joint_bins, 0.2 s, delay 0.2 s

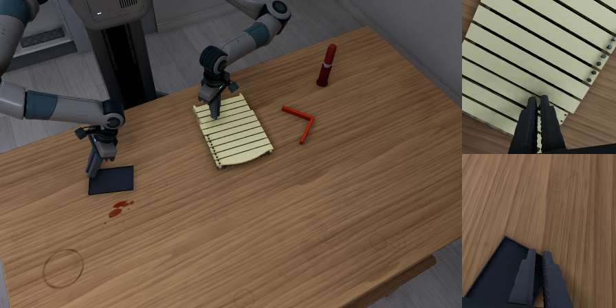R joints 88 33 -116 107 -108 94 -14, 552 -290 33, 2 -50 -87, -100 -4 0, 11. L joints 63 40 -73 115 -109 97 101, 529 186 60, 0 0 -100, 51 -86 0, 6. Torso joints 681. Base. Camera 1363 -197 1133, -50 27 -82, 46 89 2

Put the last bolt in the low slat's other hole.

128 128 128 128 128 128 128 22 128 124 127 129 127 129 132 7 128 128 128 128
